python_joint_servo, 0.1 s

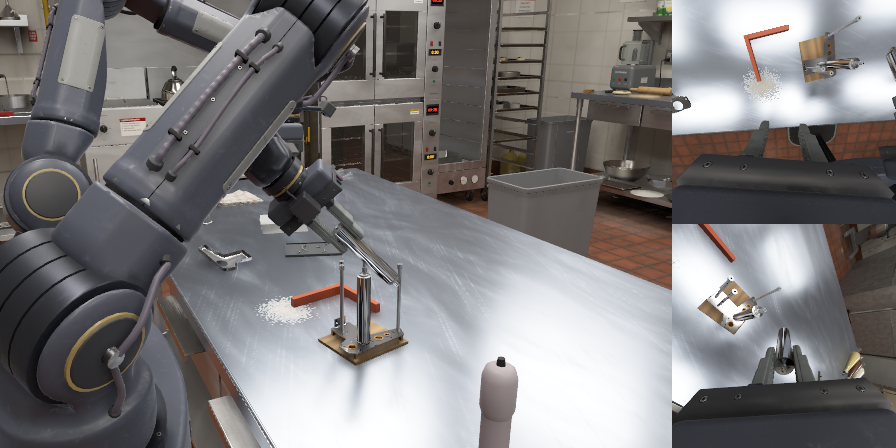R joints -27 54 34 100 -90 76 43, 470 83 238, 68 -17 -72, 61 -41 67, 24. L joints 5 19 -1 94 -18 69 -7, 447 297 272, -5 -6 -100, -13 -99 6, 42. Torso joints 530. Base. Camera 68 -685 529, 42 86 -30, 90 -44 0
right.servo_j([-0.477, 0.938, 0.598, 1.746, -1.579, 1.329, 0.750])
right.gripper.move(0.024)
left.servo_j([0.094, 0.328, -0.013, 1.634, -0.312, 1.208, -0.119])
left.gripper.move(0.042)
torso.move(0.530)
base.move(0.000, 0.000, 0.000)

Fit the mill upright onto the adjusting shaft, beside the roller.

right.servo_j([-0.450, 0.932, 0.634, 1.688, -1.490, 1.321, 0.790])
right.gripper.move(0.000)
left.servo_j([0.122, 0.261, -0.038, 1.687, -0.361, 1.161, -0.156])
